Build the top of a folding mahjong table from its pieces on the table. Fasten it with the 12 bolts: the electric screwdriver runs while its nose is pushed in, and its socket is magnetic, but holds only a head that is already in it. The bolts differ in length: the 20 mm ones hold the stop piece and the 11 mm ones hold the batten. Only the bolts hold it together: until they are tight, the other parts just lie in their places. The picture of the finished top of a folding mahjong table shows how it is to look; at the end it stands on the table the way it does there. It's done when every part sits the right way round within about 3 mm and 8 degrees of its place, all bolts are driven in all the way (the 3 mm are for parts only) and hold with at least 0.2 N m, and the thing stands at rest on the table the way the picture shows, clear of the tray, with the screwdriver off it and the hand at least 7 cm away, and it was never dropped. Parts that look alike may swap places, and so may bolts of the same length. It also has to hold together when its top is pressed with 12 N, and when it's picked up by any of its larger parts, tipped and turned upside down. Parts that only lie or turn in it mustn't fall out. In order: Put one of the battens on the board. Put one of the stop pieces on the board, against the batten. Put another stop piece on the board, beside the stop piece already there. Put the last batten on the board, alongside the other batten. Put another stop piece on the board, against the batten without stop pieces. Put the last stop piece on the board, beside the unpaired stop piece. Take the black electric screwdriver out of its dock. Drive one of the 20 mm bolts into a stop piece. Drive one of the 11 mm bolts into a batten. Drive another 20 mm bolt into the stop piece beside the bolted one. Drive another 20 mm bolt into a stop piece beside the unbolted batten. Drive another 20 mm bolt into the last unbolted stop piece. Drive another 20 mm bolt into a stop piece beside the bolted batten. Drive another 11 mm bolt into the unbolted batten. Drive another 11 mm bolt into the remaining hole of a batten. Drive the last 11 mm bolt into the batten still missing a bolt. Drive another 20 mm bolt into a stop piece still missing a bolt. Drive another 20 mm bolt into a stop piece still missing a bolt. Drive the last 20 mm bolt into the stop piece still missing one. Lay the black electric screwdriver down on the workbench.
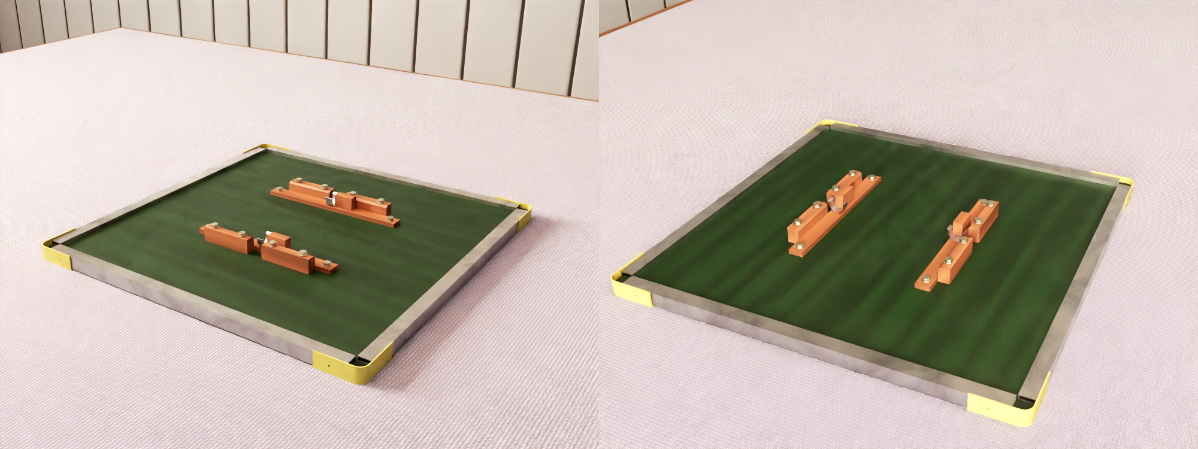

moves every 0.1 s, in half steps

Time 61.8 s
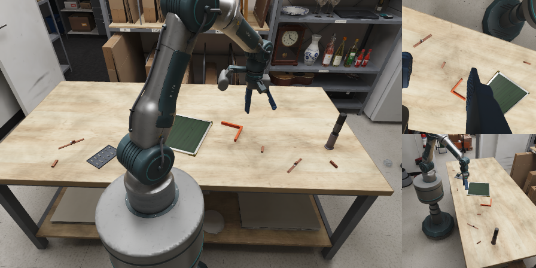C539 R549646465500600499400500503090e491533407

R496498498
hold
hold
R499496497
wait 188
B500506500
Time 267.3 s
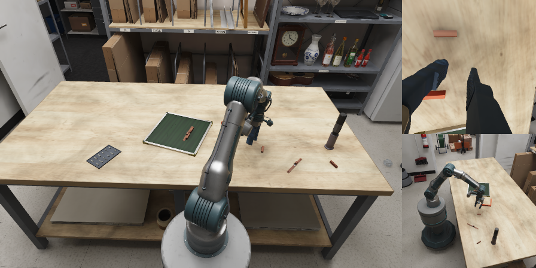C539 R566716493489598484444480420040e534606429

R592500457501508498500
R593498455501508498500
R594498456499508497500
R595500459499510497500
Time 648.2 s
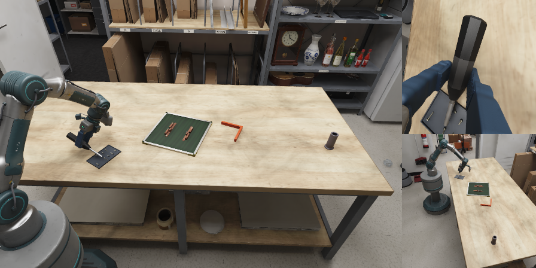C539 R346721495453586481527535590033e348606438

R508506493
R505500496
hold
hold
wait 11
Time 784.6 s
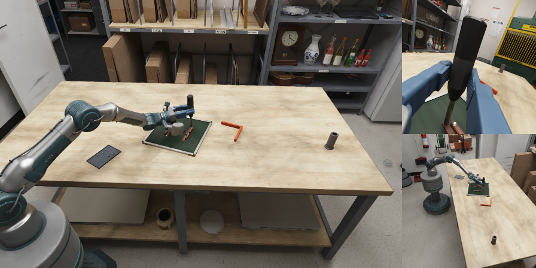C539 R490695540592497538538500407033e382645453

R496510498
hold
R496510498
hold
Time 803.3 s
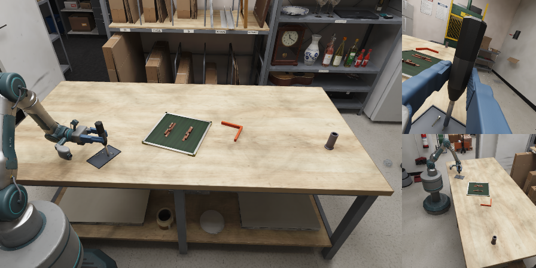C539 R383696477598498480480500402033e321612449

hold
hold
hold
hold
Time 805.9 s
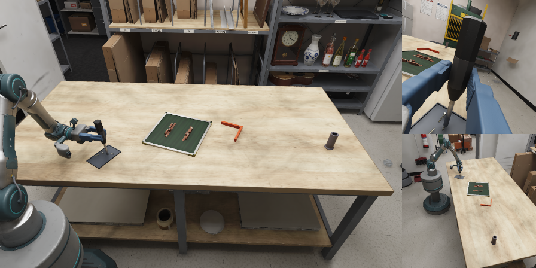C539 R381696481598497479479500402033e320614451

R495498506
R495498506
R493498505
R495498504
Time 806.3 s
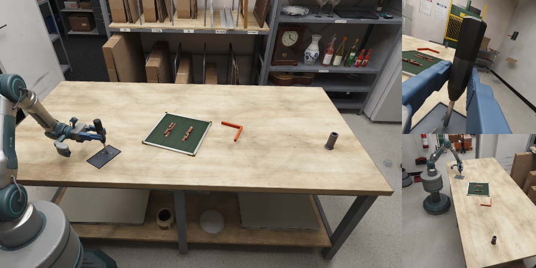C539 R380696482598497478478500402033e319614452

R495498504
R497498505
R495498504
hold
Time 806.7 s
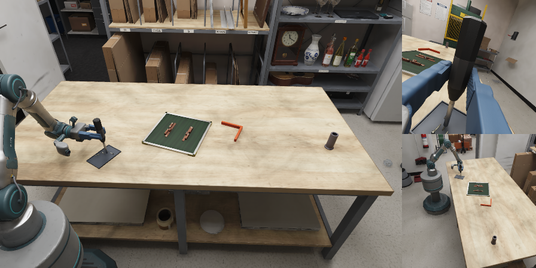C539 R379696484598497478478500402033e319615452

R500496500
R501494498
R501490498
R501486498
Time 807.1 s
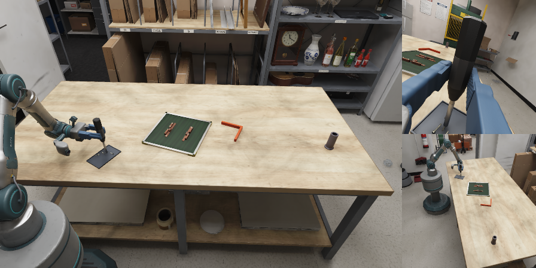C539 R379696484598497478478500402033e319614452

R501482498
R501480498
R501482498
hold
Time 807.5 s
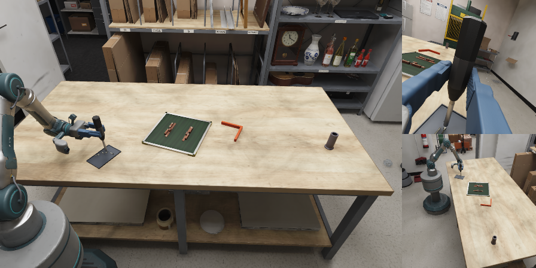C539 R379693484598497478478500402033e319612450

hold
hold
hold
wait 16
R504494497503502504500
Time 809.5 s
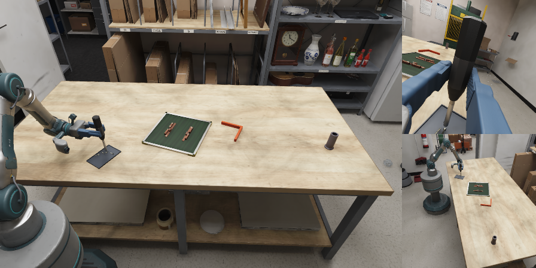C539 R379692484598497478478500402033e319612450

R510490494504502509500
R522492489507504517500
R531498482510506528500
R541506476514510539500
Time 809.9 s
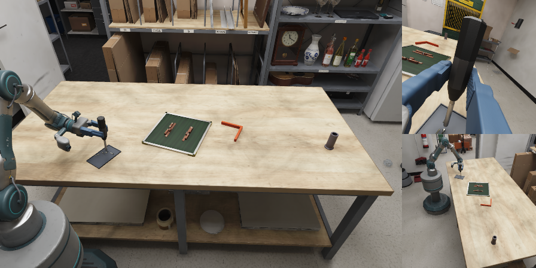C539 R384692481596514475474501403033e322607444

R549512469518510548500
R556518466521510551500
R557522464523510552500
R554530465524510550500
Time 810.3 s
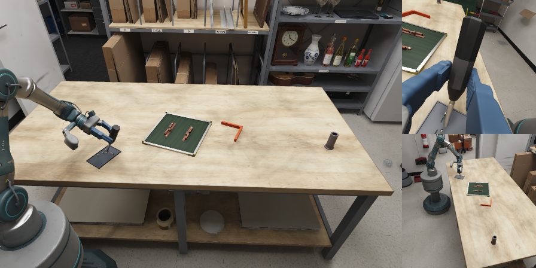C539 R396698474581552472465503406033e331597428

R549536466525510549500
R541540469526510547500
R534544473526508547500
R525542477526508542500
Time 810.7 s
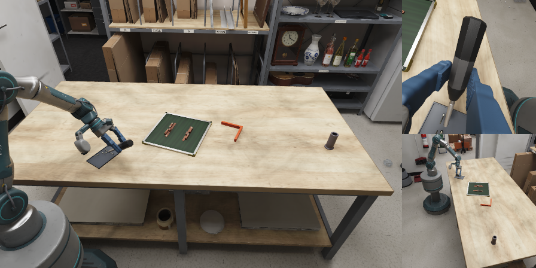C539 R405708468555581479458506410033e340593417

R518538482523506534500
R509532487518504527500
R502528492512504520500
R497520496508502511500
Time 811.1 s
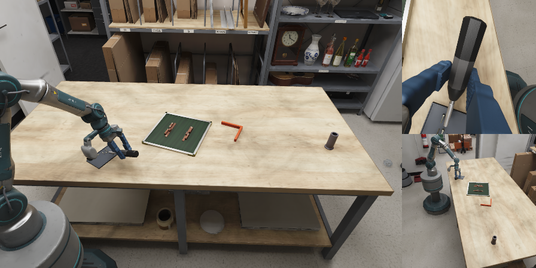C539 R407716466538591487453508412033e345592414

R493514501
R491506500
hold
hold
hold
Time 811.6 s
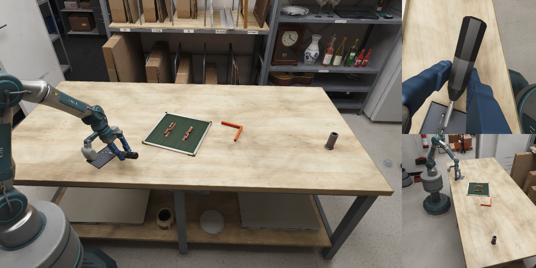C539 R406718466538592488453508412033e346593414

hold
R498496499
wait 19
R493498501
R489500503
R487500507
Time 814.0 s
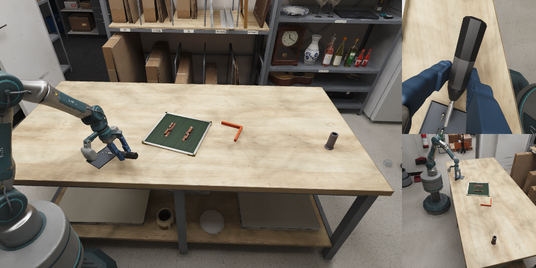C539 R405718467538592488453508412033e346593415

R489500508
R489500508
R487502507
R487502507
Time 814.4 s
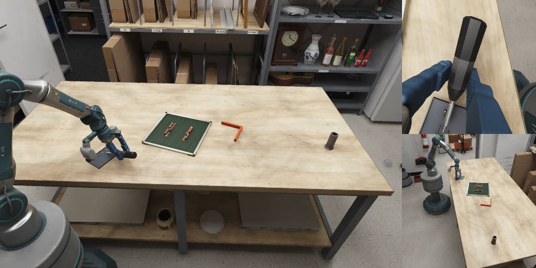C539 R404719468538592488453508412033e345593417

R488500505
R492498503
R496496500
hold
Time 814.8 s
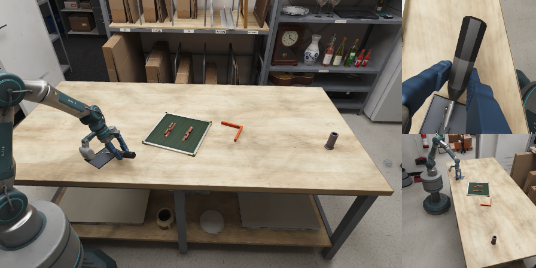C539 R402720469538592488453508412033e345594417

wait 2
R496496498
R491498500501502498500
R484500501501504498500
R481498502
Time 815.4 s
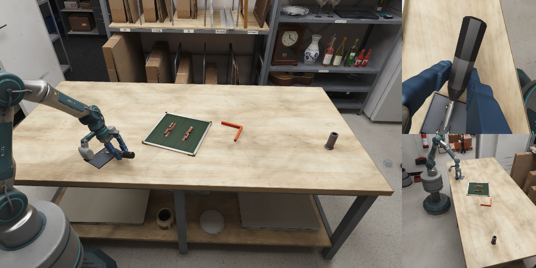C539 R401720470538592489452509412033e345594417

R481496502498504499500
R481496502
R482496504499504497500
R483496503
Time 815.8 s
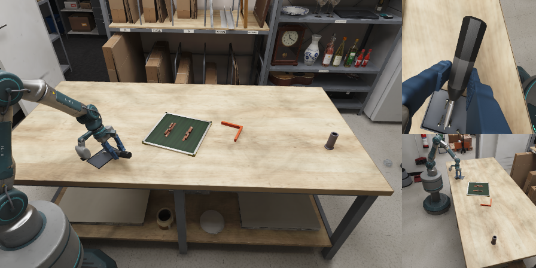C539 R397720471537592487450508414033e343593418

R483496503499502497500
R486498502
R492498503496502500500
R494496499485508508500
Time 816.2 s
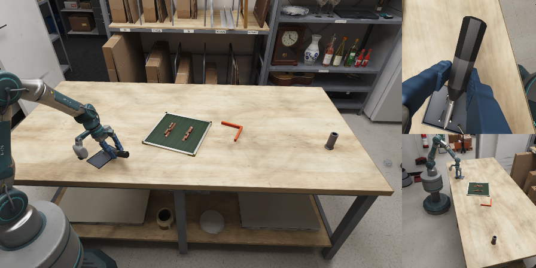C539 R394720471537592486448508415033e342594419

R495494497476512512500
R493494496472514515500
R493494496475512514500
R495496497485508508500
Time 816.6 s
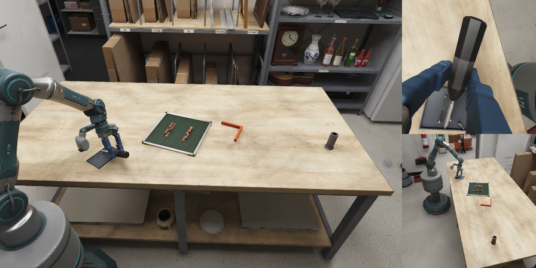C539 R393719471524591467442487420033e347598426

hold
hold
R496498500
hold
hold
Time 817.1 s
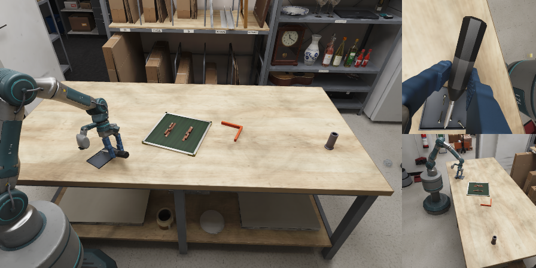C539 R393719471522591465441484421033e347599427

R498494499
R497492501
R496490500
R496490500
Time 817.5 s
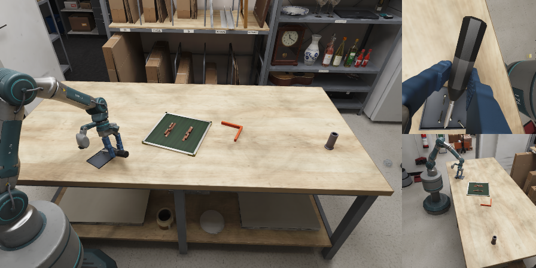C539 R393718471523591464440484421033e347599427

R498490499
R502490496
R505486489
R509480482
